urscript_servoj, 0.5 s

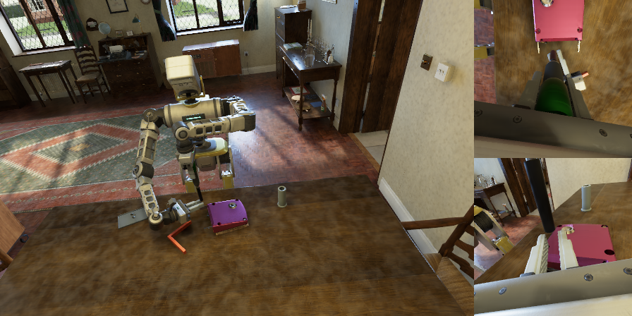R joints 53 14 -56 40 -50 96 -107, 458 -14 133, -48 87 -14, 87 49 4, 17. L joints 101 9 -84 79 -81 101 -24, 451 -10 309, 0 3 -100, 100 -9 0, 34. Torso joints 415. Base. Camera 1372 162 987, -82 2 -57, 10 99 -11
servoj([0.9303, 0.2413, -0.9819, 0.7056, -0.8751, 1.6780, -1.8650]) # right
rq_move(216) # right
servoj([1.7585, 0.1489, -1.4623, 1.3730, -1.4213, 1.7660, -0.4175]) # left
rq_move(176) # left
set_torso([0.415])
set_base([0.000, 0.000, 0.0000])

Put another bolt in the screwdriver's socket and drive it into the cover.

servoj([0.9504, 0.2426, -0.9797, 0.6477, -0.8738, 1.7218, -1.8893]) # right
rq_move(209) # right
servoj([1.7729, 0.1547, -1.4540, 1.3547, -1.4139, 1.7828, -0.4381]) # left
rq_move(255) # left
set_base([0.000, 0.000, -0.0001])
